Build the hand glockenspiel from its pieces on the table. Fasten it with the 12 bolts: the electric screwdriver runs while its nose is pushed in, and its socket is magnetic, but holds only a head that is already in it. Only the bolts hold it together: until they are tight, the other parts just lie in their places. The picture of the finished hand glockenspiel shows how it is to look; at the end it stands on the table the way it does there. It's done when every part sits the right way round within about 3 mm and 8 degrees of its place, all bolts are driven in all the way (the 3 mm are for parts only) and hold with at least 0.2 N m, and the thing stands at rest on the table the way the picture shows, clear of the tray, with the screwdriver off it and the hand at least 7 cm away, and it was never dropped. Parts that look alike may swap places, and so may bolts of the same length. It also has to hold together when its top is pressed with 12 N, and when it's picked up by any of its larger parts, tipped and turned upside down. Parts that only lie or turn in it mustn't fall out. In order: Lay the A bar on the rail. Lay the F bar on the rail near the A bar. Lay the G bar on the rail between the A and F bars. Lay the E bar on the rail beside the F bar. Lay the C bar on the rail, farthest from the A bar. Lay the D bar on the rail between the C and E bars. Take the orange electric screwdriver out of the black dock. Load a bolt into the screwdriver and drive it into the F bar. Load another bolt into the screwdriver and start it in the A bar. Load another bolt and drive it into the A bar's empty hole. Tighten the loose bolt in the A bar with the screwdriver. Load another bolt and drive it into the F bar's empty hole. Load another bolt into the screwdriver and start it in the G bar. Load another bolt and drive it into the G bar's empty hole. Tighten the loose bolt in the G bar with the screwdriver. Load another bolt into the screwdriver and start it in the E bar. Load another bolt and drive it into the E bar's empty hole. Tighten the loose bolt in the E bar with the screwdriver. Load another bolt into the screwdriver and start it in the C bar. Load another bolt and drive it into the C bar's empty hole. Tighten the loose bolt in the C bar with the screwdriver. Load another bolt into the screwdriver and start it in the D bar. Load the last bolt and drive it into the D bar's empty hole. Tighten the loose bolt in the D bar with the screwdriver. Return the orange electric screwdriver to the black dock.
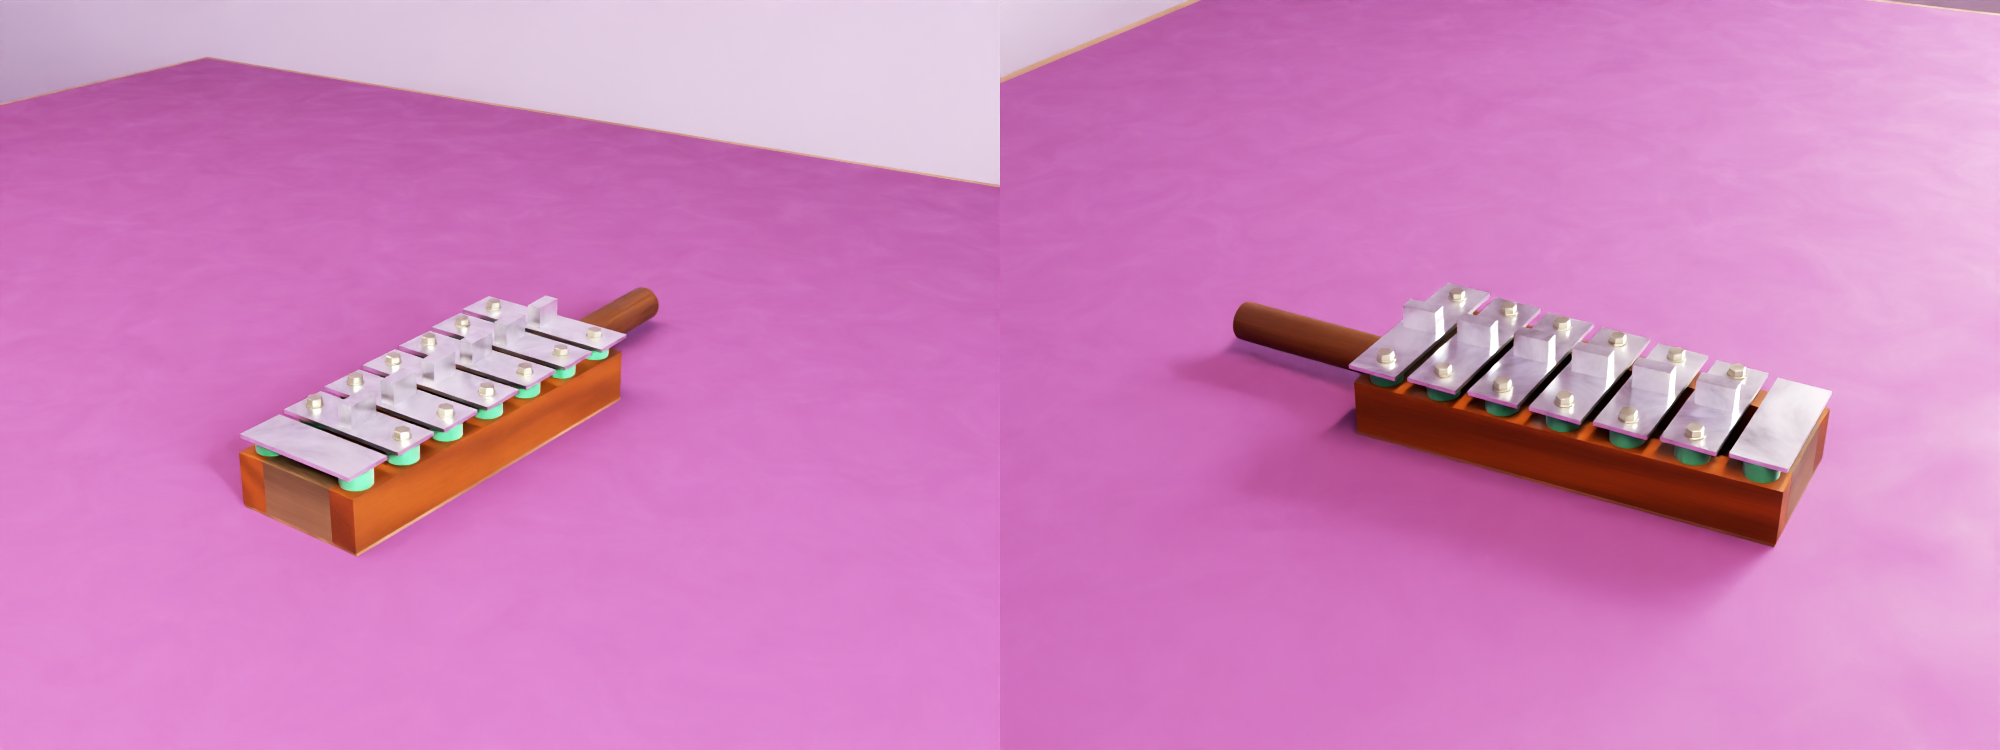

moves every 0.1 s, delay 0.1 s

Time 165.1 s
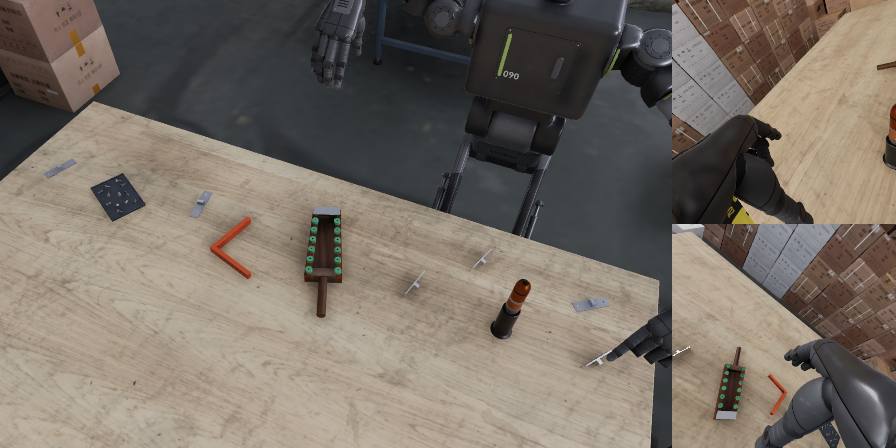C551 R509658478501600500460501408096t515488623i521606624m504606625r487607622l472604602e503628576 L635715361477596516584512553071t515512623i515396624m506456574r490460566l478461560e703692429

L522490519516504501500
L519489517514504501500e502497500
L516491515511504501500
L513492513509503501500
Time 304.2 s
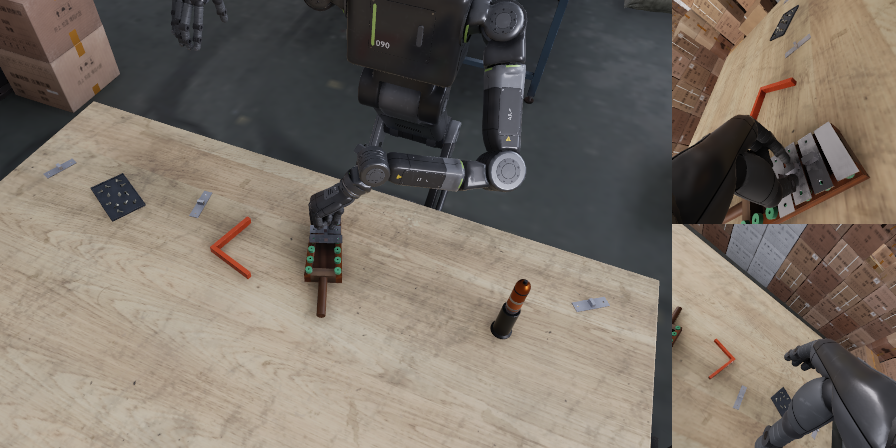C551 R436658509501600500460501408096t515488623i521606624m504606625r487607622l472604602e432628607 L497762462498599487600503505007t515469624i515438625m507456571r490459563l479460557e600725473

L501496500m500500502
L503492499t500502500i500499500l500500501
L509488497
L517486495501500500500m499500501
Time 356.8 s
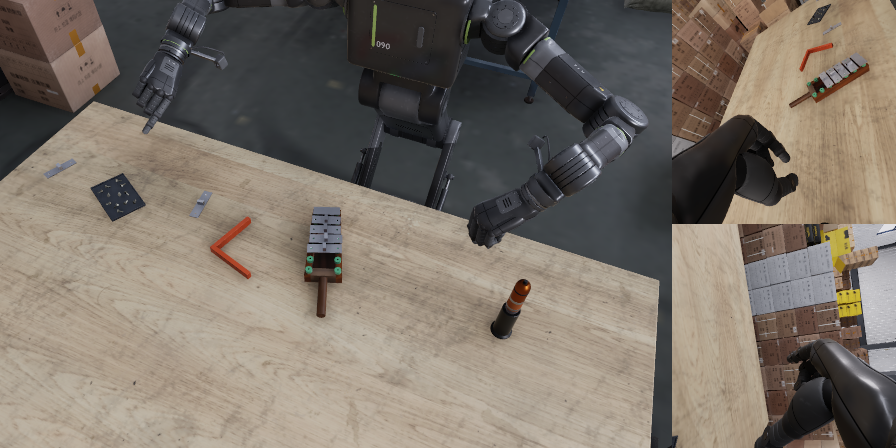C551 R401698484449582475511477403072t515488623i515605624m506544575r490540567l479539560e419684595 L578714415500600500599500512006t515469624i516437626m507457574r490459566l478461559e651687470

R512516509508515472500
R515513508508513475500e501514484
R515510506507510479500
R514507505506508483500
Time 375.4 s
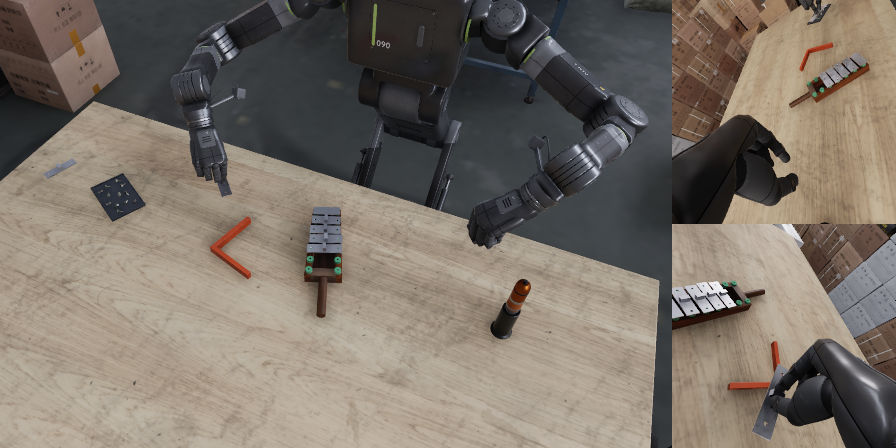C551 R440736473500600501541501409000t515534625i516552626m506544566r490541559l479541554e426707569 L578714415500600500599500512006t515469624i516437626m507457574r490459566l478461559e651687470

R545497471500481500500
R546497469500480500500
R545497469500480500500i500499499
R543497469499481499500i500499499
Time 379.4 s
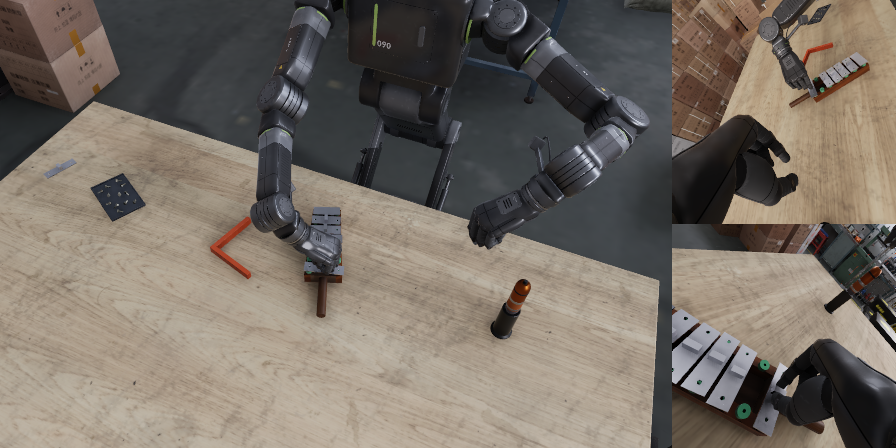C551 R497762432499600501600501493000t516537624i516556626m506544566r490541559l479541554e472700505 L578714415500600500599500512006t515469624i516437626m507457574r490459566l478461559e651686470

hold
hold
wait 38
Rt500505498
hold
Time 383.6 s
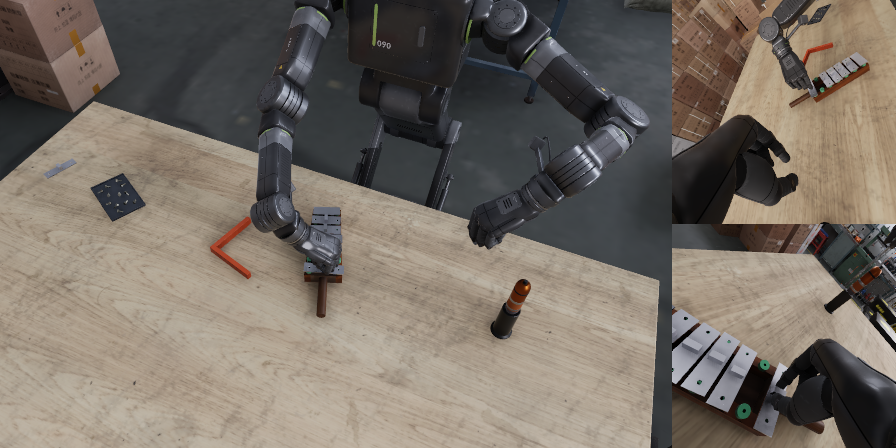C551 R497762432499600501600501493000t515537624i517556626m506544566r490541559l479541554e472700505 L578714415500600500599500512006t515469624i516437626m507457574r490459566l478461559e651686470

hold
hold
Rt500505499
hold
hold
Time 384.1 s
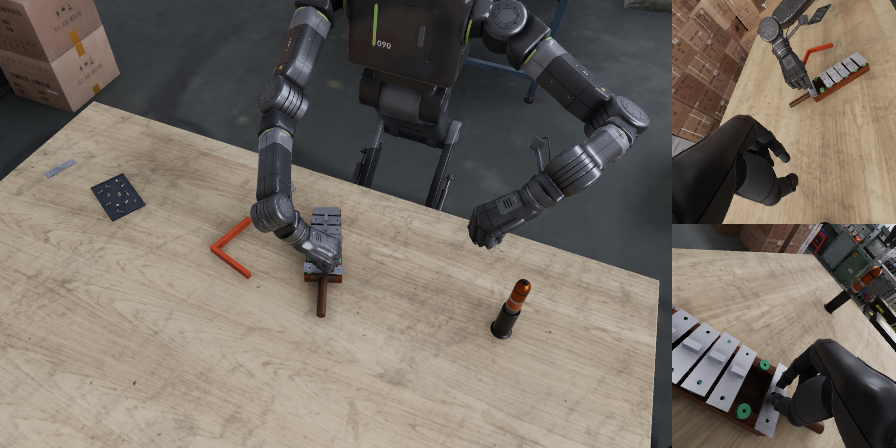C551 R497762432499600501600501493000t515537624i517556626m506544566r490541559l479541554e472700505 L578714415500600500599500512006t515469624i516437626m507457574r490459566l478461559e651686470

hold
hold
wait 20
R499499500502498500500
R499498500503497501500
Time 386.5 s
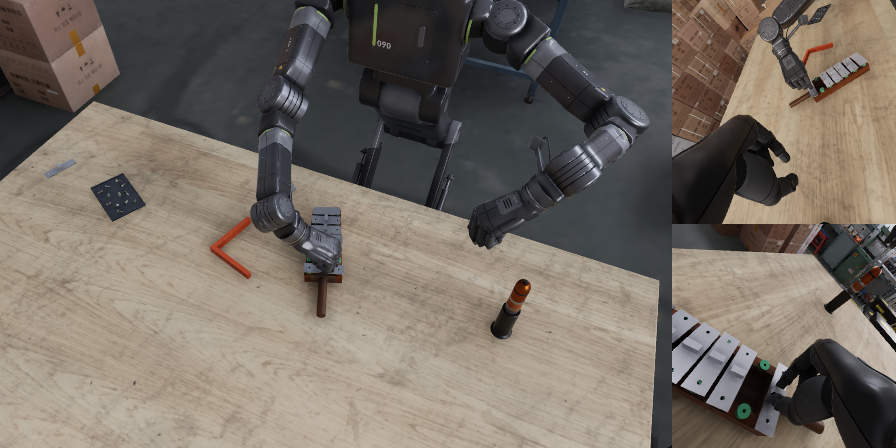C551 R497762432499600501600501493000t515537624i517556626m506544566r490541559l479541554e474699504 L578714415500600500599500512006t515469624i516437626m507457574r490459566l478461559e651686470

R500498501503497501500
Rt501505498
R499499502
hold
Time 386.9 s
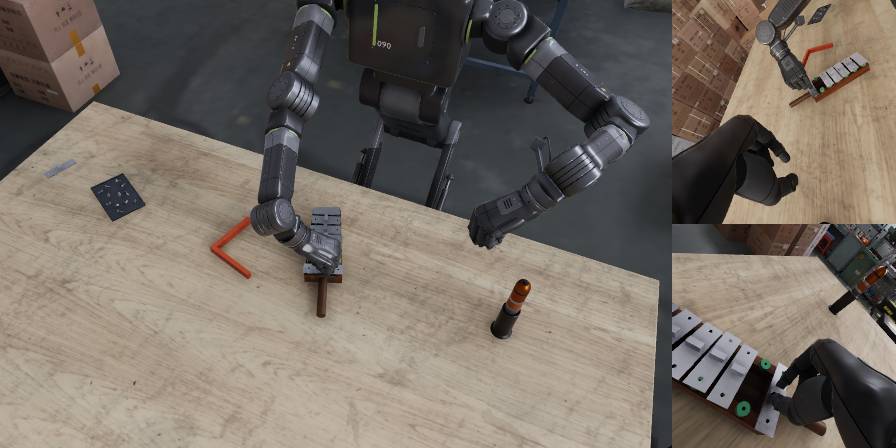C551 R497762432498600505600502497000t515537624i517556626m506544566r490541559l479541554e479694500 L578715415500600500599500512006t515469624i516437626m507457574r490459566l478461559e651686470

hold
hold
hold
hold
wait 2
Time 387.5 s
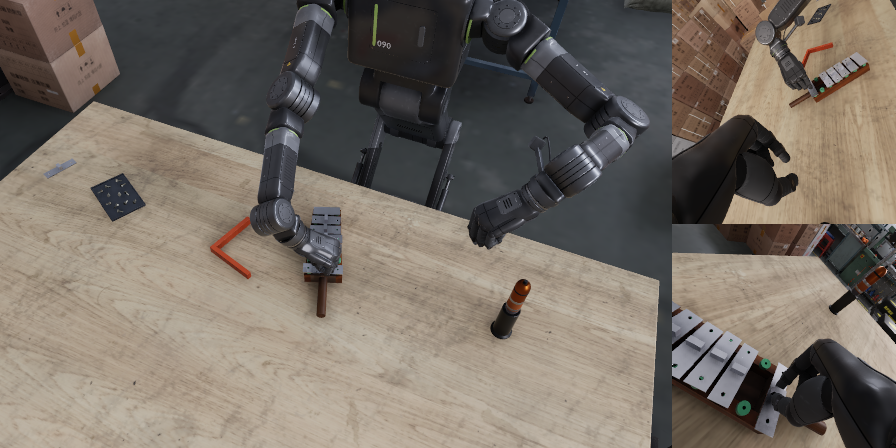C551 R497762432498600505600502497000t515537624i517556626m506544566r490541559l479541554e479694500 L578714415500600500599500512006t515469624i516437626m507457574r490459566l478461559e651686470

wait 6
R499498502
hold
Rt501505499
hold
hold
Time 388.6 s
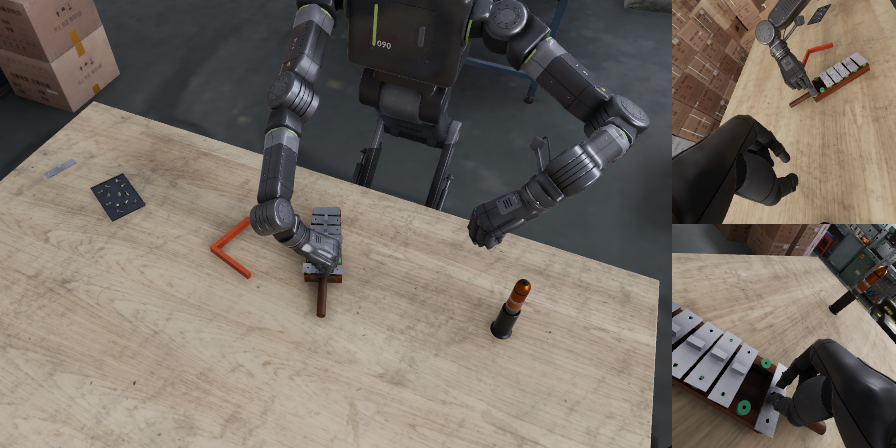C551 R497762432498600505600502497000t515537624i517556626m506544566r490541559l479541554e479694500 L578714415500600500599500512006t515469624i516437626m507457574r490459566l478461559e651686470

hold
hold
hold
hold
hold
hold
hold
hold
hold
hold
hold
R500499502
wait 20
Ri500494498
hold
hold
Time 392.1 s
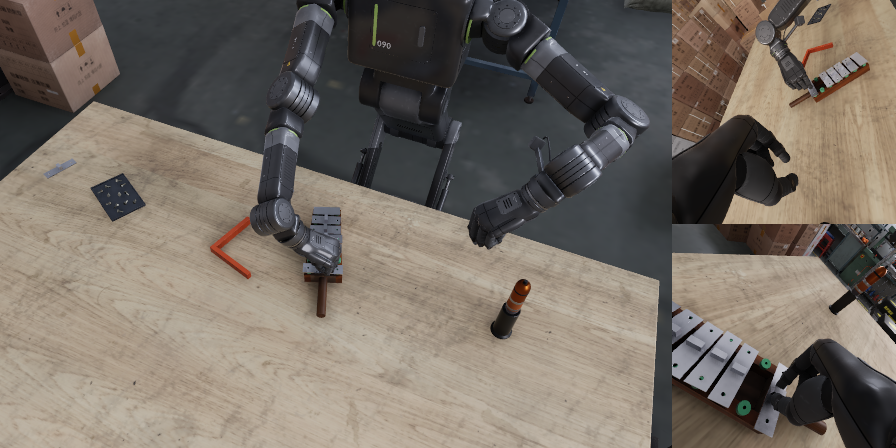C551 R497762432498600505600502497000t515537624i516556625m506544566r490541559l479541554e479694500 L578714415500600500599500512006t515469624i516437626m507457574r490459566l478461559e651686470

Rt500505498
hold
Rt500505499
hold
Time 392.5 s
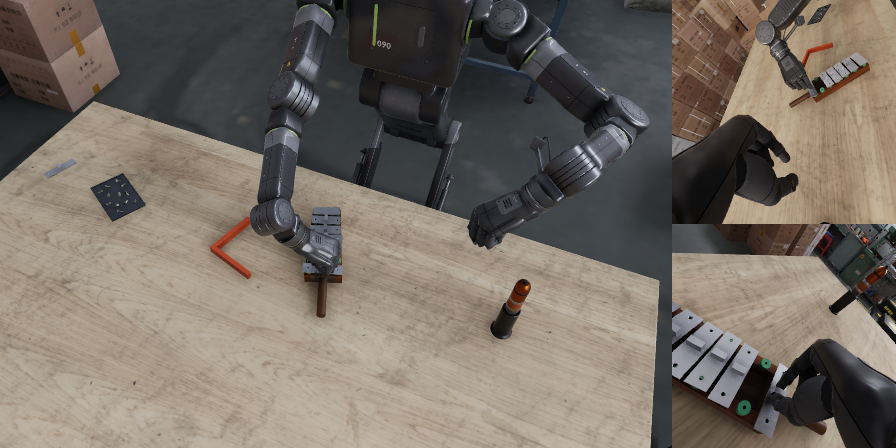C551 R497762432498600505600502497000t515537624i516556625m506544566r490541559l479541554e479694500 L578714415500600500599500512006t515469624i516437626m507457574r490459566l478461559e651686470

hold
hold
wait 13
Rt500505498
hold
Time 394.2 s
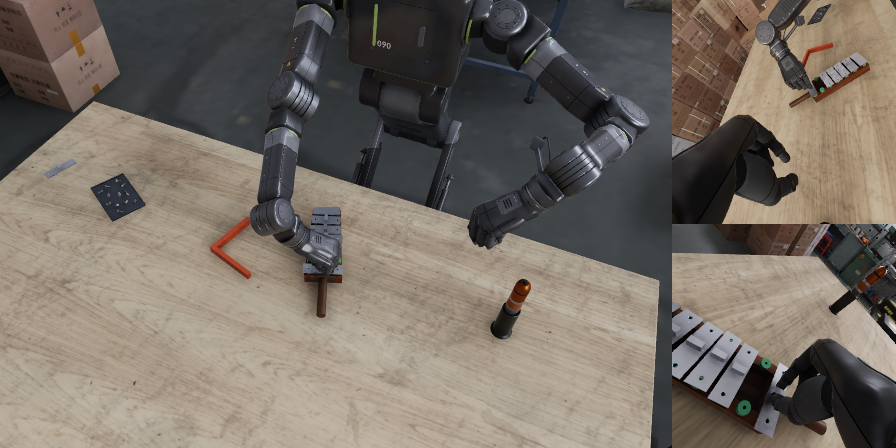C551 R497762432498600505600502497000t515537624i516556625m506544566r490541559l479541554e479694500 L578714415500600500599500512006t515469624i516437626m507457574r490459566l478461559e651686470

hold
hold
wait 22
Rt501505499
hold
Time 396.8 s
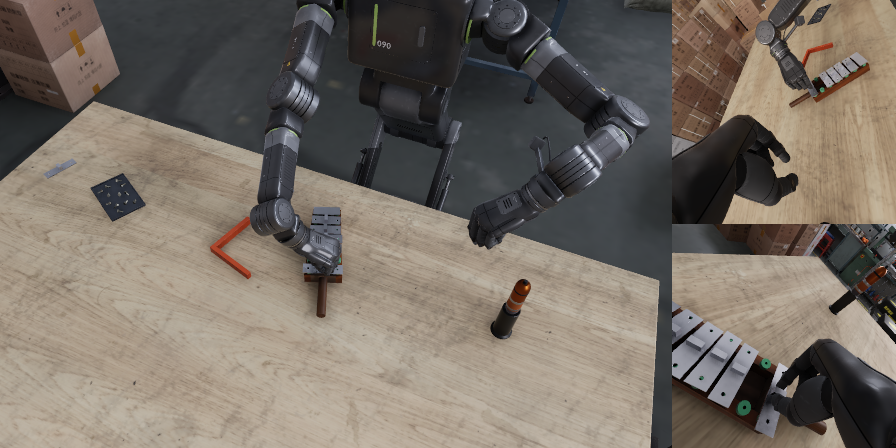C551 R497762432498600505600502497000t515537624i516556625m506544566r490541559l479541554e479694500 L578714415500600500599500512006t515469624i516437626m507457574r490459566l478461559e651686470

hold
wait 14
Rt500504499i501495499
Rt500502500i500498500
Rt500499500i500501500
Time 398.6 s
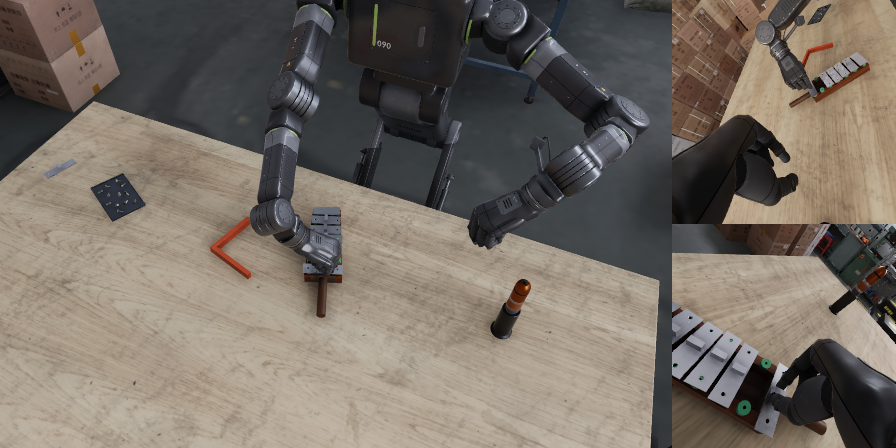C551 R497762432498600505600502497000t515536624i516556626m506544566r490541559l479541554e479694500 L578714415500600500599500512006t515469624i516437626m507457574r490459566l478461559e651686470

Rt500499500
Rt500498499i500502499
Rt500498500i499503500
Rt500496500i499504500
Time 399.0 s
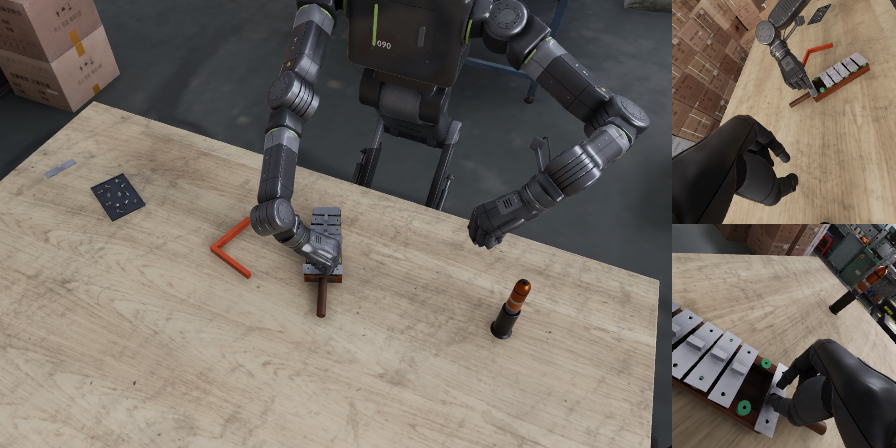C551 R497762432498600505600502497002t515534624i516558625m506544566r490542559l479541554e479694500 L578714415500600500599500512006t515469624i515437626m507457574r490459566l478461559e651686470

Rt500497500i499504500m500500502r500499502l500499501
Rm500500505r500500503
Ri500502500m500500506r500500504l500499502
Rm500500505r500499505l500499504
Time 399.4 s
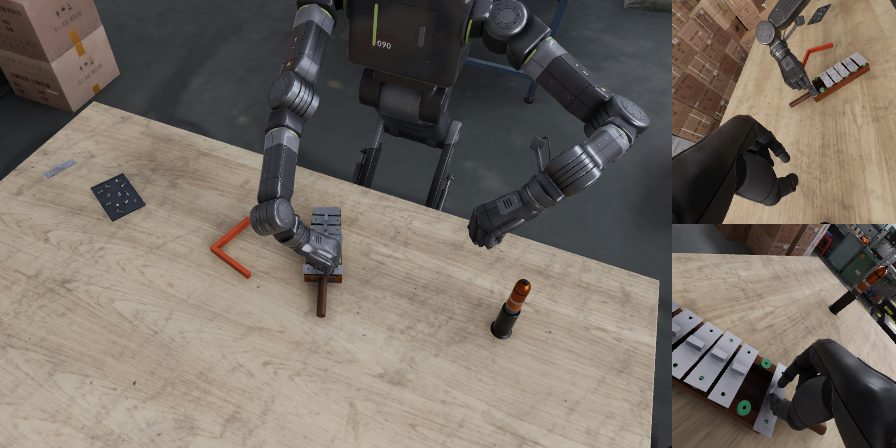C551 R497762432498600505600502497006t514531624i515562625m506544569r490541561l479540555e479694500 L578714415500600500599500512006t515469624i515437626m507457574r490459566l478461559e651686470

R500497501m500500503r500499504l500499504
R500494501m500500502e495499500
R501489501l500500502
R500486503
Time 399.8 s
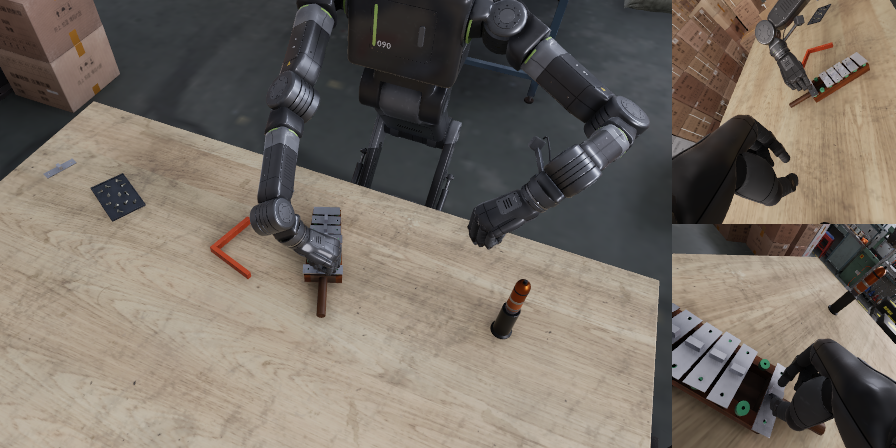C551 R497761431498600505600503497007t515531624i515562625m506544574r490540566l479539559e477694501 L578715415500600500599500512006t515469624i515437626m507457574r490459566l478461559e651687470

R500483503e485496503
R499484503
R499486501
R500490501
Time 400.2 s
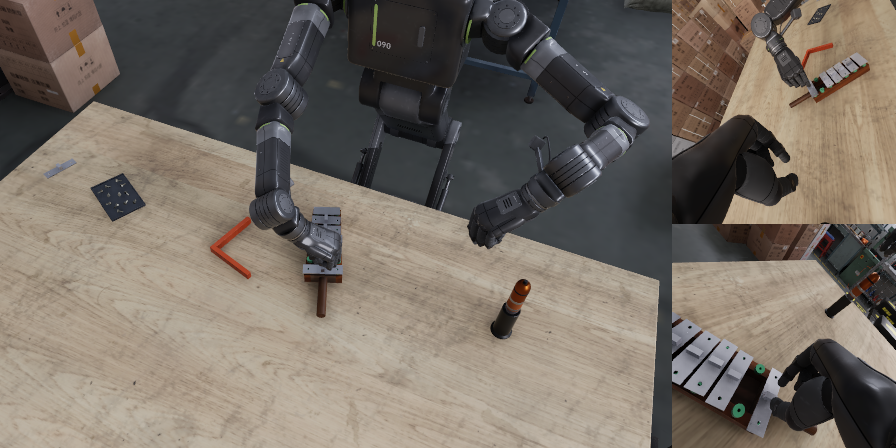C551 R497755432498600504600503497007t515531624i515562625m506544574r490540566l479539560e471693502 L578714415500600500599500512006t515469624i515437626m507457574r490459566l478461559e651686470

R500494501
hold
R499498502
hold
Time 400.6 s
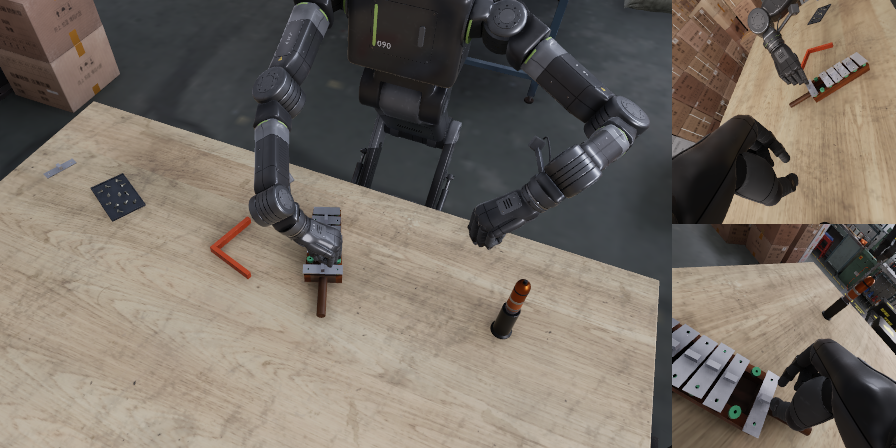C551 R497753432498600505600502497007t515531624i515562625m506544574r490540566l479539560e471693502 L578715415500600500599500512006t515469624i515437626m507457574r490459566l478461559e651686470

hold
hold
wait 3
B500494500
B500482500
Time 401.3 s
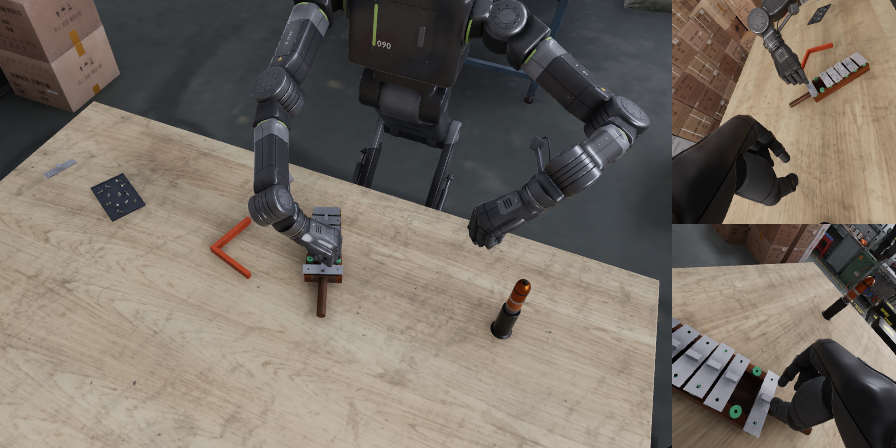C551 R497753432498600505600503497007t515531624i515562625m506544574r490540566l479539560e470693503 L578715415500600500599500512006t515469624i515437626m507457574r490459566l478461559e650686471

B500467500
B500455500
B500447500
B501445499
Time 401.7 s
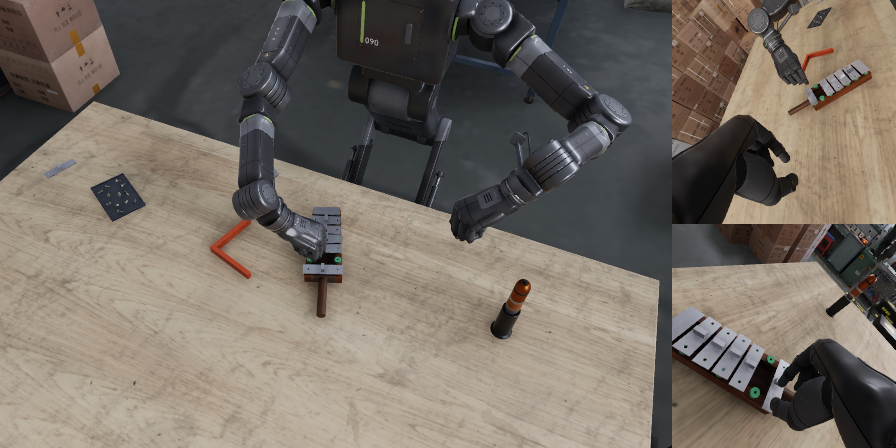C551 R479753439498600505600502497007t515531624i515562625m506544574r490540566l479539560e452693510 L560714423500600500599500512006t515469624i515437626m507457574r490459566l478461559e633687478

B501449499
B500458500
B500471500
B500486500
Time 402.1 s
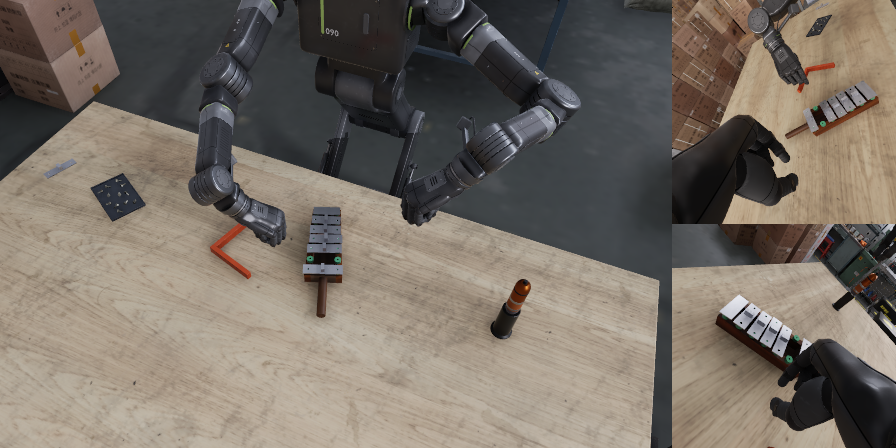C551 R462753447498600505600502497007t515531624i515562625m506544574r490540566l479539560e436693517 L543714429500600500599500512006t515469624i515437626m507457574r490459566l478461559e616686485

hold
hold
hold
R498499502
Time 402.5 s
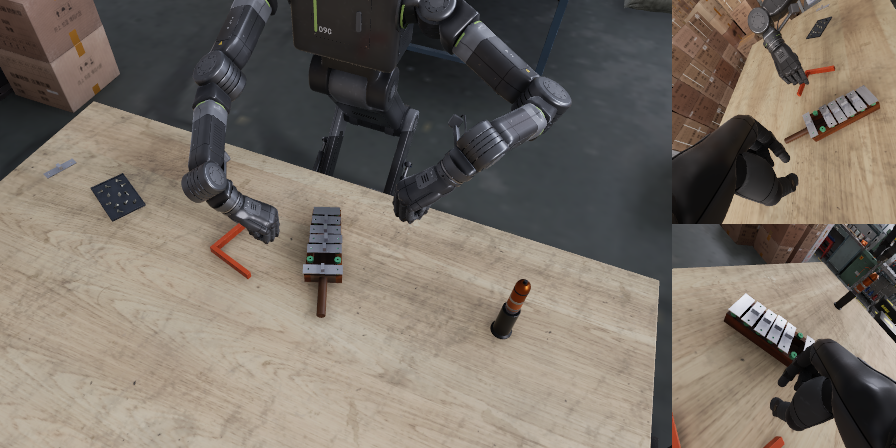C551 R462753447498600505600503497007t515531624i515562625m506544574r490540566l479539560e436692518 L543715430500600500599500512006t515469624i515437626m507457574r490459566l478461559e615686485

hold
hold
hold
hold
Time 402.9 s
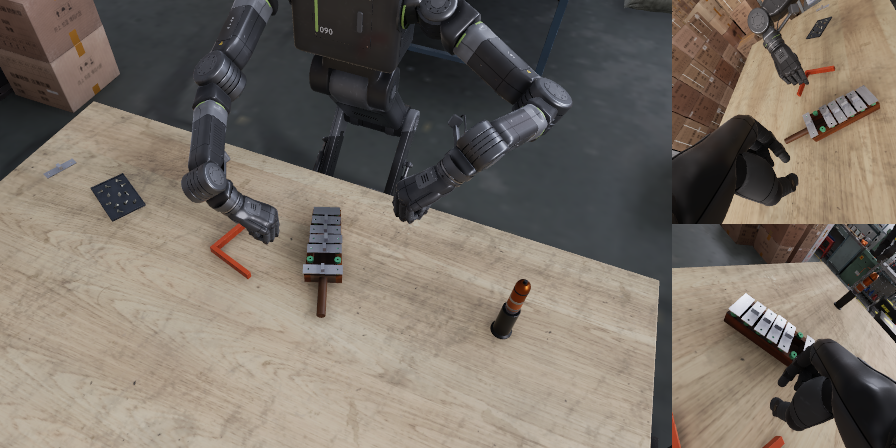C551 R461753447498600505600502496007t515531624i515562625m506544574r490540566l479539560e435693518 L542714430500600500599500512006t515469624i515437626m507457574r490459566l478461559e615686485

hold
hold
hold
hold
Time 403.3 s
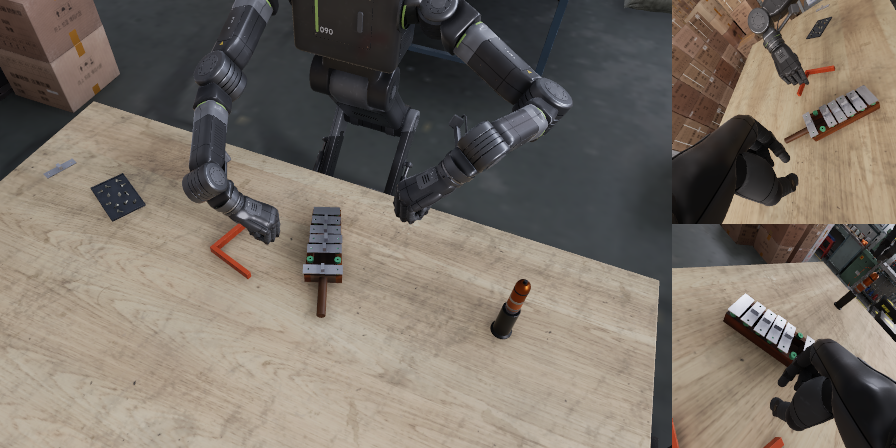C551 R462753447498600505600502497007t515531624i515562625m506544574r490540566l479539560e435693518 L543715430500600500599500512006t515469624i515437626m507457574r490459566l478461559e615686485

hold
hold
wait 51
R499499502
R495499504500502500500
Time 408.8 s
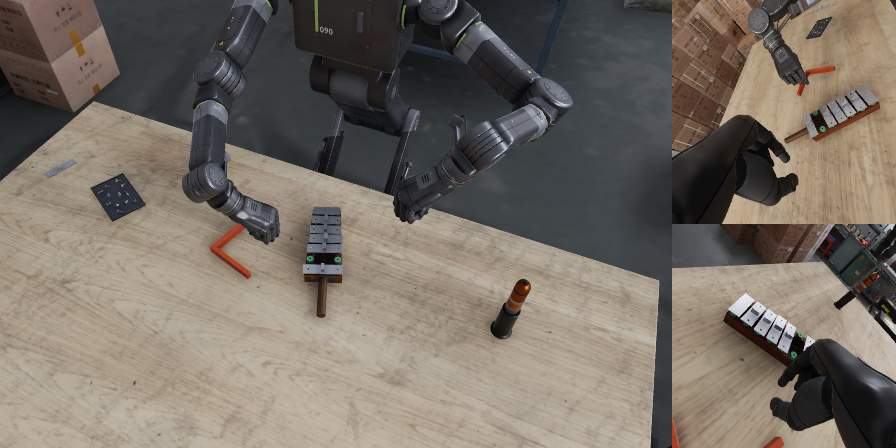C551 R462753447498600505600502497007t515531624i515562625m506544574r490540566l479539560e435693518 L543714430500600500599500512006t515469624i515437626m507457574r490459566l478461559e615686485

R489499507500505500500t501498501i500502500
R478499512500509500500
R467499516499513500500t500499500
R459499521499517500500
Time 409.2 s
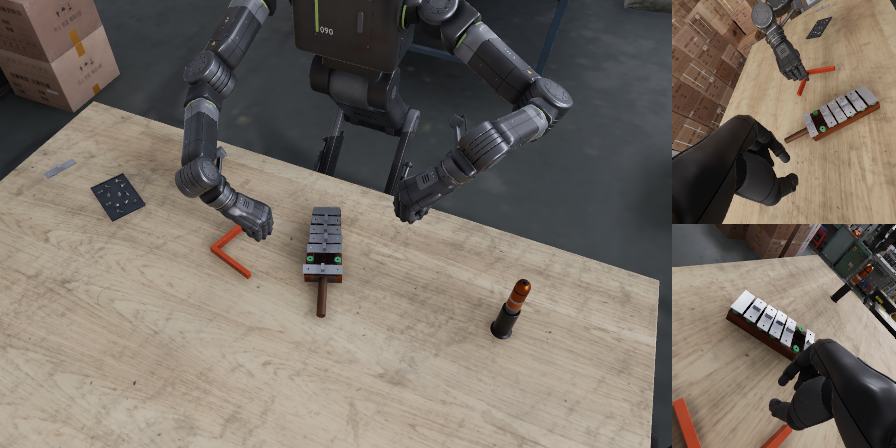C551 R454753451498600505599503485009t515530625i515564625m506544574r490540566l479539560e423697525 L543715430500600500599500512006t515469624i515437626m507457574r490459566l478461559e615686485

R456498524499519500500
R454498526500519500500e457507541
R453498526500519500500
R452499525500520500500
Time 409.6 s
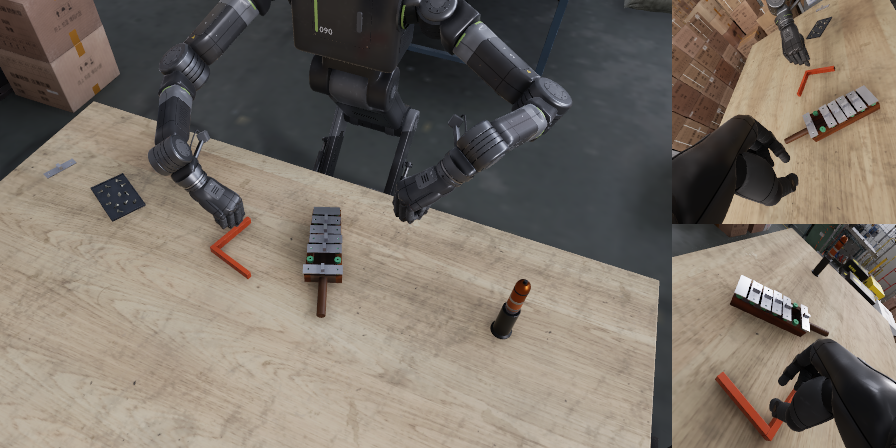C551 R435753461499600504591503459009t515530624i515564625m506544574r490540566l479539560e405701542 L542714430500600500599500512006t515469624i515437626m507457574r490459566l478461559e615687485

R450499525500520500500
R450499526500520500500
R451499527499520500500e475496542
R451499527499520500500
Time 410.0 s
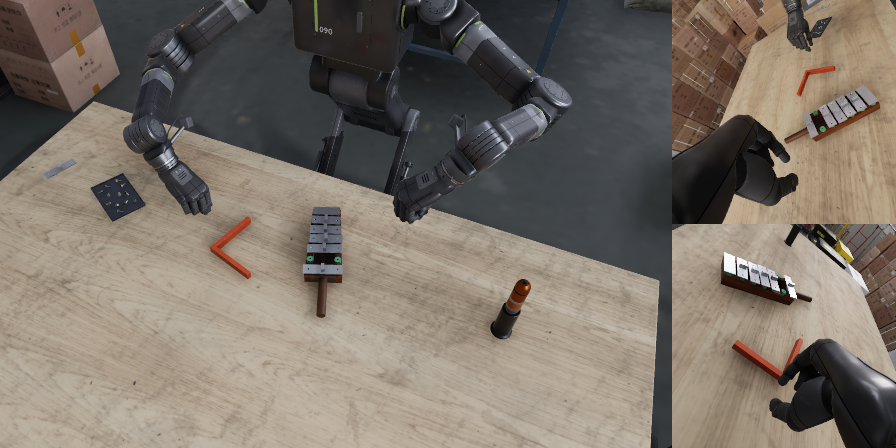C551 R415753471500600504576503435009t515530624i515564625m506544574r490540566l479539560e394701559 L542714430500600500599500512006t515469624i515437626m507457574r490459566l478461559e615687485

R452501526500519500500
R453502525500520500500
R453501525500520501500
R453501525500520501500
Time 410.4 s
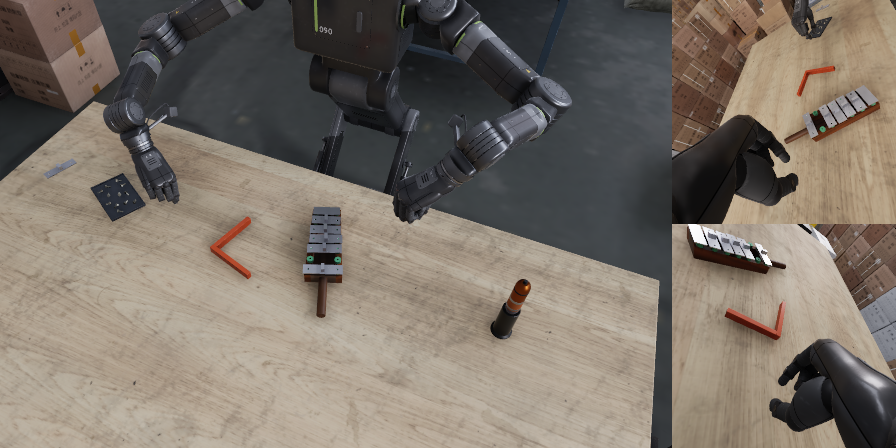C551 R396753481500600504555503416009t515530624i515564625m506544574r490540566l479539560e388699574 L542714430500600500599500512006t515469624i515437626m507457574r490459566l478461559e615687485

R452500524499520501500
R453500524499520500500e492489528
R453499525499520500500
R453500525500520500500
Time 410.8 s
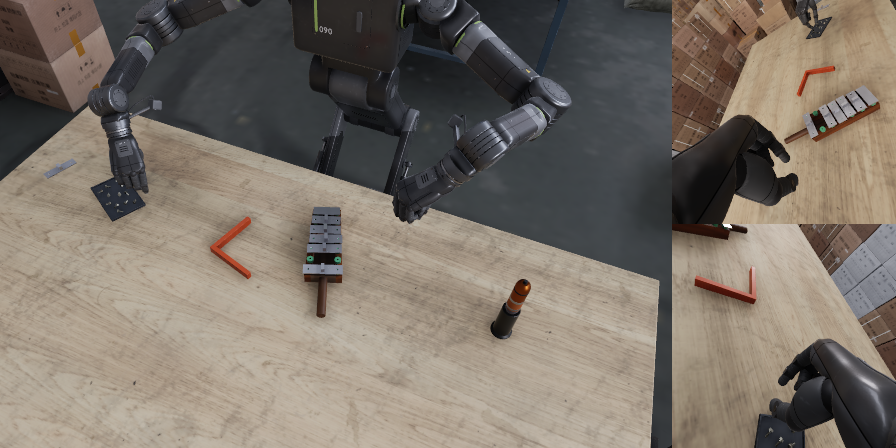C551 R377754490501600503529502404009t515530624i515564625m506544574r490540566l479539560e385695586 L542714430500600500599500512006t515469624i515437626m507457574r490459566l478461559e615686485

R452499523500519501500
R451498524500520501500
R451497524500520501500
R451497525499520501500
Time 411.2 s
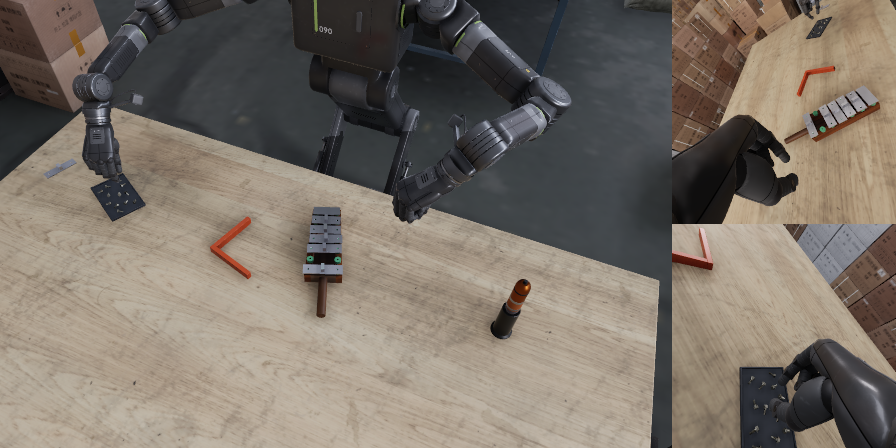C551 R357753500501600502502502400009t515530624i515564625m506544574r490540566l479539560e384691593 L542714430500600500599500512006t515469624i515437626m507457574r490459566l478461559e615687485

R451497525499520501500
R451499525500520501500
R453501523500520501500e498494502
R453503523500520501500
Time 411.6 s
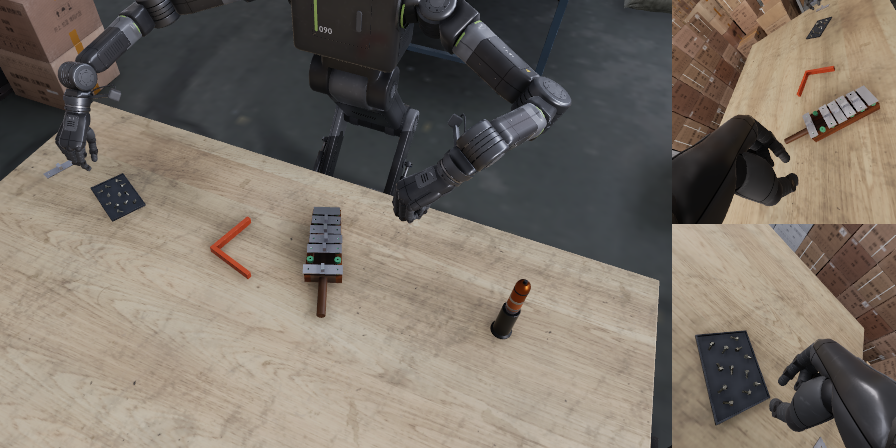C551 R337754510501600501473502404009t515530624i515564625m506544574r490540566l479539560e383689596 L542714430500600500599500512006t515469624i515437626m507457574r490459566l478461559e615687485

R452503523499520501500
R454506524500520501500
R457509523500520501500
R463515519500518501500
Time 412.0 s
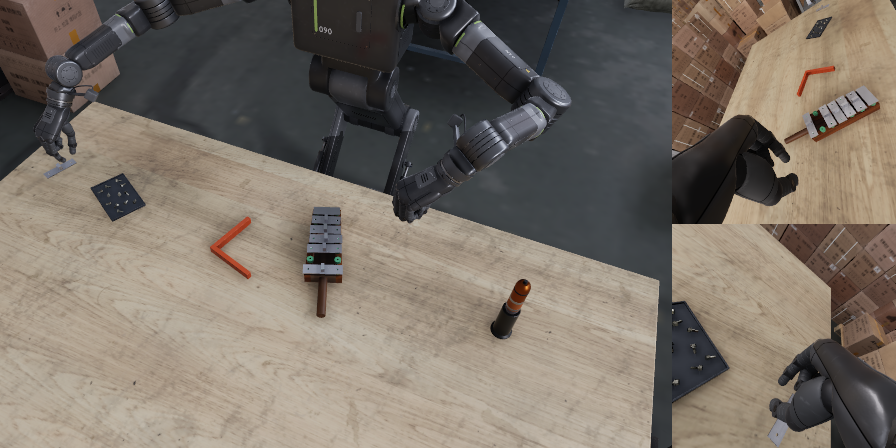C551 R318756519501600501447501415009t515530624i515564625m506544574r490540566l479539560e383690593 L542714430500600500599500512006t515469624i515437626m507457574r490459566l478461559e615687485

R469521515499517501500
R476523511500513501500
R484520507500509501500
R492514504500505501500
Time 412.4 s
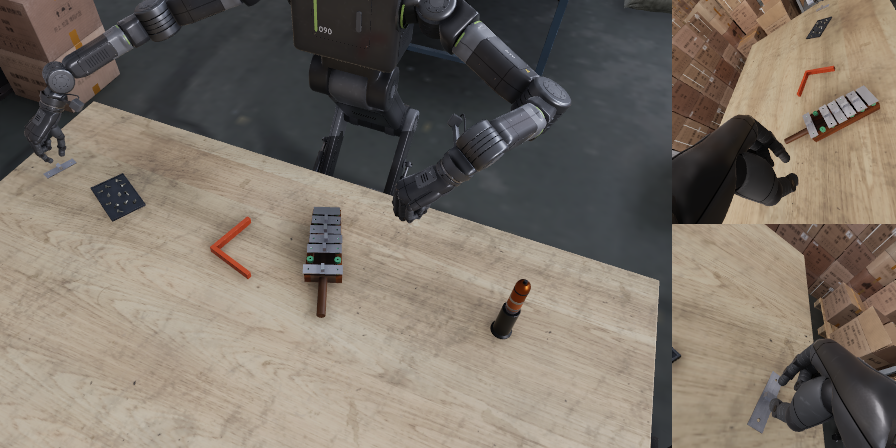C551 R307765524501600500432500426009t515530624i515564625m506544574r490540566l479539560e385695583 L542714430500600500599500512006t515469624i515437626m507457574r490459566l478461559e615687485

R498509502
R500504501
hold
hold
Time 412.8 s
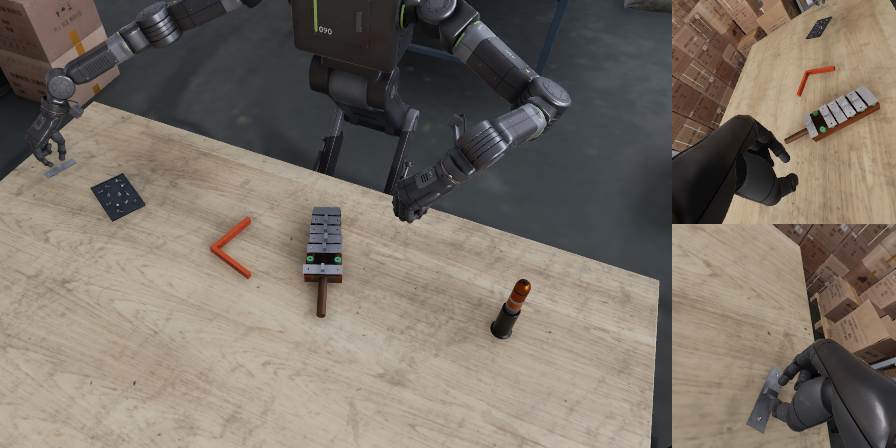C551 R306768525500600500431500428009t515530624i515564625m506544574r490540566l479539560e386696580 L542714430500600500599500512006t515469624i515437626m507457574r490459566l478461559e615687485

hold
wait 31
R502499501
R502501500
R502504500500501500500
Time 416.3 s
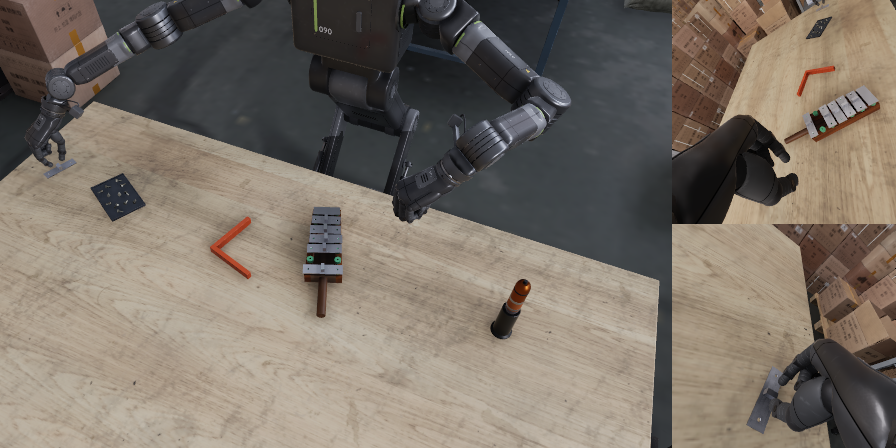C551 R306768525500600500431500428009t515530624i515564625m506544574r490540566l479539560e386696581 L542714430500600500599500512006t515469624i515437626m507457574r490459566l478461559e615687485

R501506498
R500507500
R500506499
R500504500
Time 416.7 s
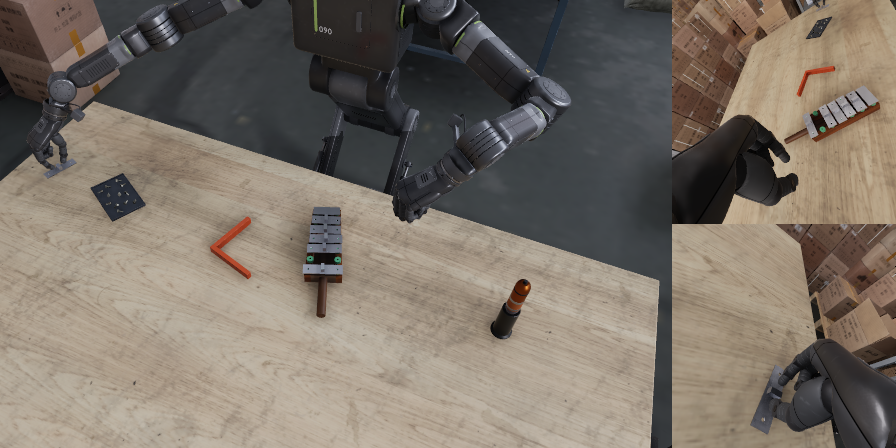C551 R306771524500600500430500428009t515530624i515564625m506544574r490540566l479539560e387697576 L542714430500600500599500512006t515469624i515437626m507457574r490459566l478461559e615687485

R501501500
hold
hold
Rt500501500i500498500
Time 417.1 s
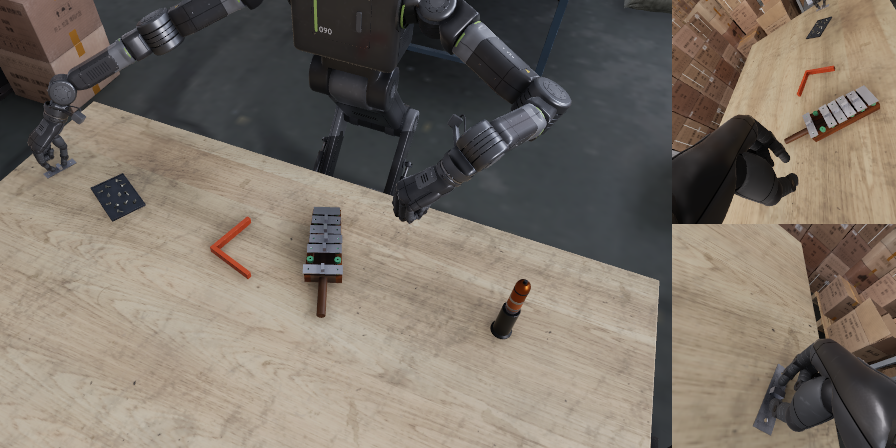C551 R306772524500600500430500428009t515530624i516564625m506544574r490540566l479539560e387697575 L542714430500600500599500512006t515469624i515437626m507457574r490459566l478461559e615687485

Rt500504500i500495500
hold
Rt500504500i500495500
Rt500504500i501495500
